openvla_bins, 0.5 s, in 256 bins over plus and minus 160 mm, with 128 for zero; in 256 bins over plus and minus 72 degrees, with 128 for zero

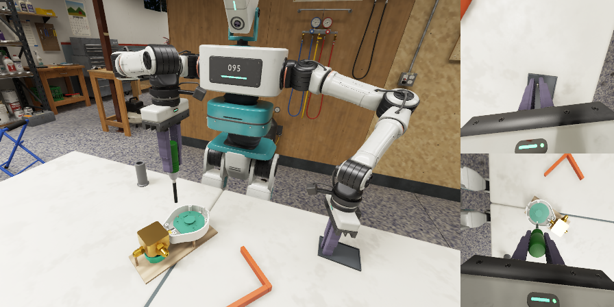R -157 28 580, -4 89 46, -34 42 -84, 33. L 287 281 634, -5 89 46, 16 -44 88, 11. Base. Camera 540, 4 -89 -45

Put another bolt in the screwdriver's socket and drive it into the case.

128 128 128 128 128 128 0 141 129 125 128 128 128 23 128 128 128
